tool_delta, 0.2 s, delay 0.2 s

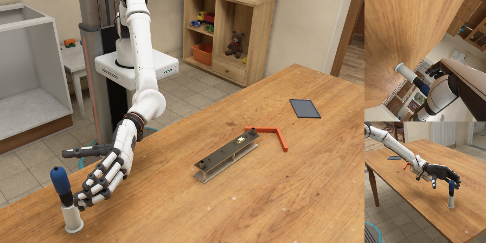R -261 573 613, -90 17 -41, 44 21 -87, 136, tips 21 -16 175, 30 149 177, 6 149 178, -18 150 172, -39 146 146. Base. Camera 717, 1 55 84, 100 -1 0

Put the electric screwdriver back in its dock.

R501500494501500500500t500500500i500500500m500500500r500500500l500501499 B500500500
